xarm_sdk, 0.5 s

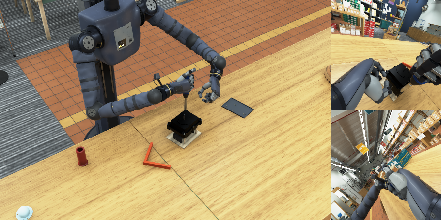R 498 65 280, -28 96 1, 95 27 17, 0, tips 67 94 79, 22 39 76, 5 36 74, -11 33 72, -28 42 75. L 582 54 159, -31 -73 -61, -92 40 0, 4, tips 18 -33 107, 18 -61 108, 6 -43 74, -10 -40 66, -21 -39 60. Base. Camera 1391 -1172 1415, -48 56 -67, 76 64 -1
right.set_servo_cartesian([498.3, 65.5, 280.0, 88.1, -80.0, -162.1])
right.set_gripper_position(0)
right.move_thumb(67.3, 94.0, 79.3)
right.move_index(21.6, 38.8, 75.9)
right.move_middle(5.4, 35.8, 73.7)
right.move_ring(-11.4, 33.4, 71.8)
right.move_little(-28.3, 41.9, 74.9)
left.set_servo_cartesian([582.0, 54.5, 159.1, -179.6, -52.1, -113.6])
left.set_gripper_position(32)
left.move_thumb(18.0, -33.2, 106.6)
left.move_index(18.3, -60.6, 108.1)
left.move_middle(6.4, -43.1, 74.1)
left.move_ring(-9.8, -40.2, 65.8)
left.move_little(-21.1, -39.3, 59.6)
base.move(0.0, 0.0, 0.0)

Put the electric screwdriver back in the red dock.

right.set_servo_cartesian([498.0, 63.2, 296.3, 85.6, -79.8, -159.7])
right.move_thumb(63.9, 95.7, 79.7)
right.move_index(22.3, 39.9, 70.5)
right.move_middle(5.3, 38.6, 67.1)
right.move_ring(-11.0, 35.3, 66.2)
right.move_little(-28.4, 41.7, 72.0)
left.set_servo_cartesian([582.2, 54.1, 159.2, -179.6, -52.1, -113.6])
left.set_gripper_position(29)
left.move_thumb(17.9, -33.3, 106.6)
left.move_index(18.2, -60.4, 108.1)
left.move_middle(6.4, -43.2, 74.3)
left.move_ring(-9.8, -40.1, 65.4)
left.move_little(-20.7, -39.4, 59.0)
